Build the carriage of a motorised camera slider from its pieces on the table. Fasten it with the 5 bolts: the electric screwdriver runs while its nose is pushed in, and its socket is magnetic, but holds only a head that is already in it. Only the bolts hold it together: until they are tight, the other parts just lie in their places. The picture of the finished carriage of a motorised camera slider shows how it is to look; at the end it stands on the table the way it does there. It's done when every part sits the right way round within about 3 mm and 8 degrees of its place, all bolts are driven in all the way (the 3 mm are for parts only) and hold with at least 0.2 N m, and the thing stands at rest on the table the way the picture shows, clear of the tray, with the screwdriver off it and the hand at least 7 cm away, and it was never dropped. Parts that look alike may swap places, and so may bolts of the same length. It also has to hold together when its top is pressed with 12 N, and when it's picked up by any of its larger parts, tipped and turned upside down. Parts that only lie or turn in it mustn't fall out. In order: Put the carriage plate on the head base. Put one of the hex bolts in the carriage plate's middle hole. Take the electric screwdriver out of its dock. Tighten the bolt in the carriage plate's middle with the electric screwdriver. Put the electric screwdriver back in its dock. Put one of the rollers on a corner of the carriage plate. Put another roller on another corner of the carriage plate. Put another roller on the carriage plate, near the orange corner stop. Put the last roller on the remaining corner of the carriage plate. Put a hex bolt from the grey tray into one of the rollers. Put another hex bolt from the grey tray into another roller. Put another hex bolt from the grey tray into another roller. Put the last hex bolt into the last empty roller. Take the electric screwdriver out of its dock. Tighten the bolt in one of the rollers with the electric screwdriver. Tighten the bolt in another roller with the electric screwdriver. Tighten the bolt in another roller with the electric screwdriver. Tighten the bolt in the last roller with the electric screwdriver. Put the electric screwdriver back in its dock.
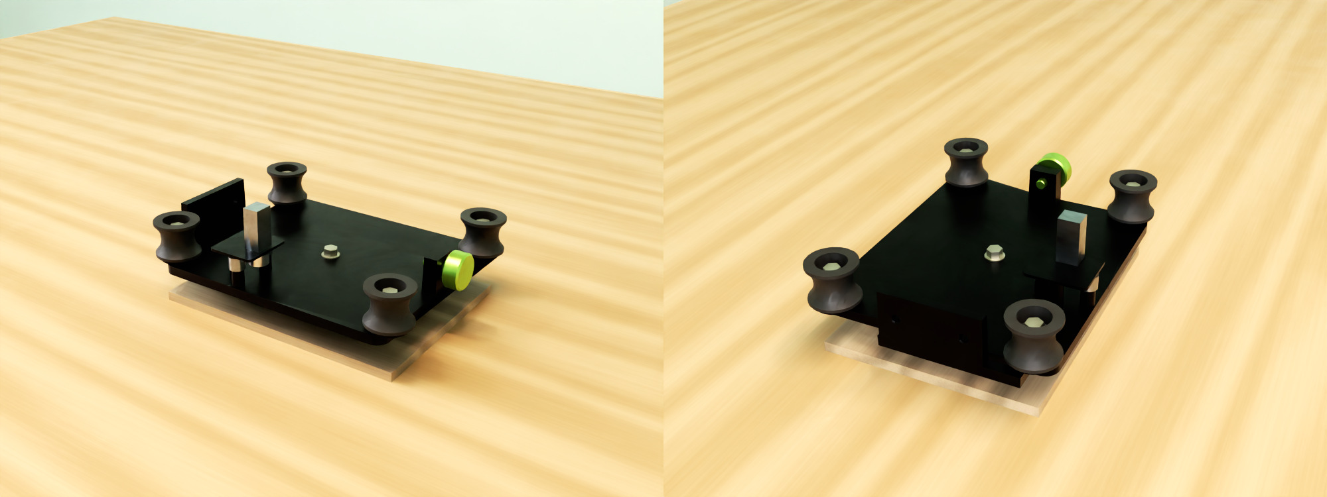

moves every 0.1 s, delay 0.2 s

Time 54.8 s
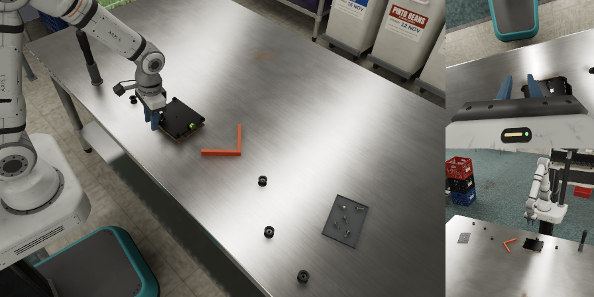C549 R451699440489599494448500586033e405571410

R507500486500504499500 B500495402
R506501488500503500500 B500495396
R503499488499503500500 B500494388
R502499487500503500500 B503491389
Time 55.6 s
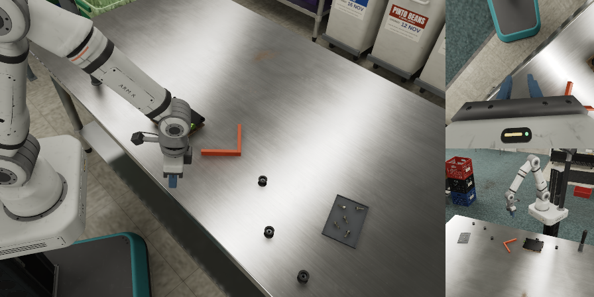C549 R468699384487599501502500600033e414571383

R500501495500501500500 B500490382
R496498498 B501485385
R501501494 B502482390
B499485388
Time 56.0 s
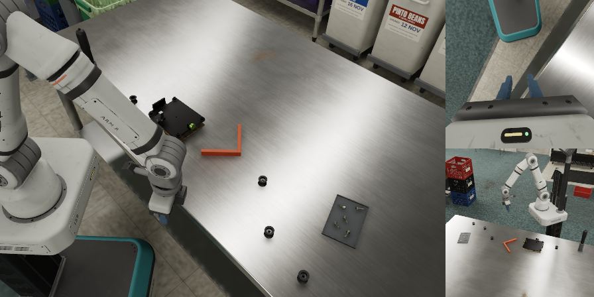C549 R466699361488599503524500597033e413571374

B501481391
R502501501500498500500 B504477409
R506503504501496501500 B500481418
R505497519499495500500 B500480420
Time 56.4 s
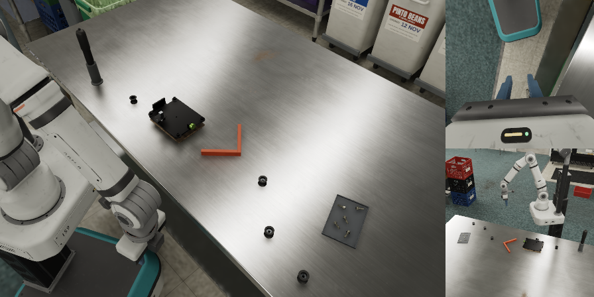C549 R456699329490599507552500585033e409571357

R507500510500496500500 B499476429
R505502501501497500500 B496477428
B496476425
R500499501 B498473434
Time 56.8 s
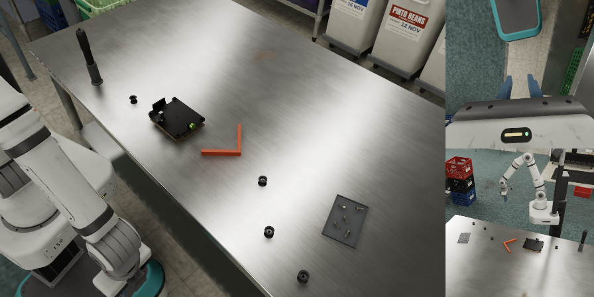C549 R450699317490599508563500578033e407571352

R503502499500498500500 B496474441
R505499509499497500500 B495474446
R506499509500497500500 B496471457
R507501505501497500500 B496471463
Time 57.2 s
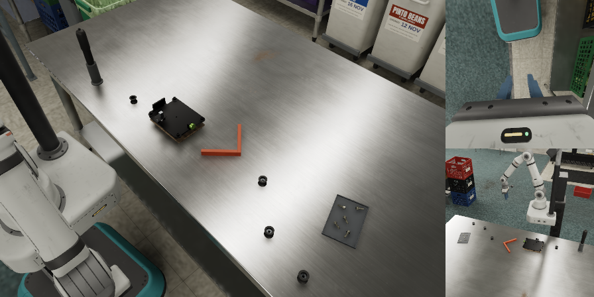C549 R441699307491599509572500570033e404571347

R508500509500496500500 B496471470
R509499510500496500500 B496470480
R509500509500496500500 B499469488
R509500509500497500500 B506469491
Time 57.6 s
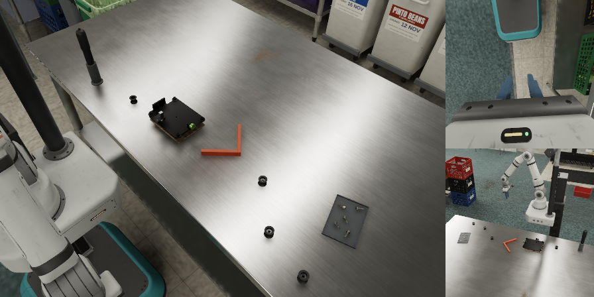C549 R440699305492599509573500568033e403571346

R507500507500497500500 B516469499
R509501507500497500500 B526470511
R512501510500496500500 B534472517
R511500510500496500500 B540472518
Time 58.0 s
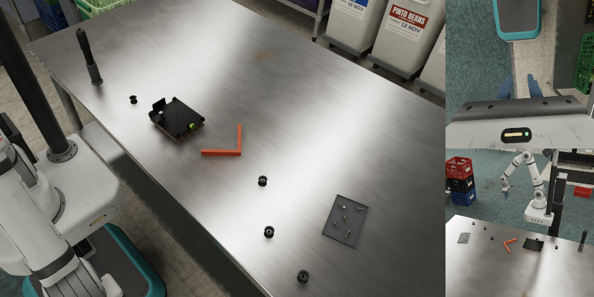C549 R441699302492599509573500568033e405571342

R507500506 B545473518
R504500503 B547473518
R502500502 B547474518
R501500502 B545475519
